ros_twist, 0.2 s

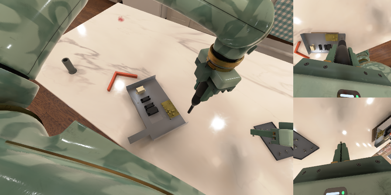R 466 -259 90, 19 53 -82, -54 76 37, 2. L 413 -6 258, 0 1 -100, -75 -67 0, 34. Base. Head 28 58. Camera 127 32 599, 47 25 -85, 47 -88 0

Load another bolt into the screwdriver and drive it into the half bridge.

right_twist: {linear: {x: -0.015, y: 0.111, z: 0.026}, angular: {x: 0.86, y: 0.76, z: -1.42}}
right_gripper: {position: 0.000}
left_twist: {linear: {x: 0.022, y: -0.055, z: 0.030}, angular: {x: -0.03, y: -0.01, z: -0.27}}
left_gripper: {position: 0.025}
cmd_vel: {linear: {x: 0.000, y: 0.000}, angular: {z: 0.00}}
head: {pan: 0.00, tilt: 0.00}
